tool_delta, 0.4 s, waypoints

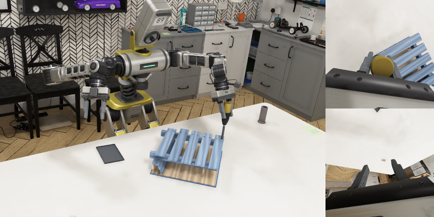R -240 691 1353, 0 84 -54, 99 -6 -9, 60. L 353 714 1497, 26 90 -36, -81 0 -58, 36. Base. Camera 944, 3 42 90, 100 -7 0

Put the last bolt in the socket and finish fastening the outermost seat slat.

R500500500 L497500507500500500490 B500500500
